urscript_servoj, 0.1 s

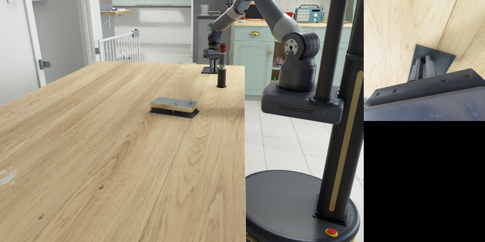R joints 30 59 62 0 59 9, 554 -281 15, 0 0 -100, 62 78 0, 11. Torso joints 430. Base. Camera -123 1369 429, 44 -82 -38, -88 -47 0
servoj([0.5181, 1.0285, 1.0874, 0.0001, 1.0260, 0.1578])
rq_move(229)
set_torso([0.430])
set_base([0.000, 0.000, 0.0000])

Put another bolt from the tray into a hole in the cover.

servoj([0.5188, 1.0309, 1.0852, -0.0006, 1.0272, 0.1577])
rq_move(239)
set_base([0.000, 0.000, -0.0001])
